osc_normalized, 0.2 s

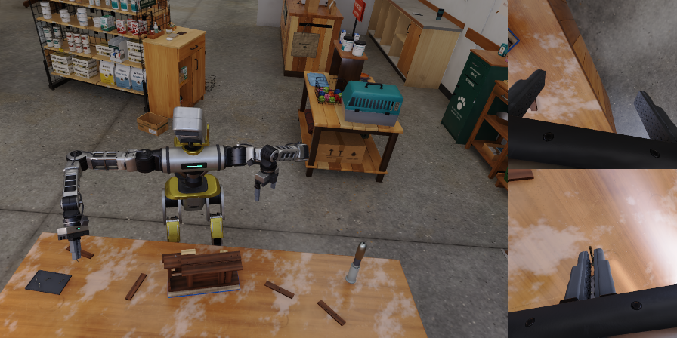R 450 -486 166, 65 7 -76, 67 -53 52, 6. L 299 301 300, 0 1 -100, -65 76 1, 110. Base. Camera 1526 -77 1346, -79 20 -58, 20 98 8

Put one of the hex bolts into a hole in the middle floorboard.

[0.018, 0.243, 0.087, -0.157, -0.030, 0.208, 1.00, 0.000, 0.000, 0.000, 0.000, 0.000, 0.000, -1.00, 0.000, 0.000, 0.000]
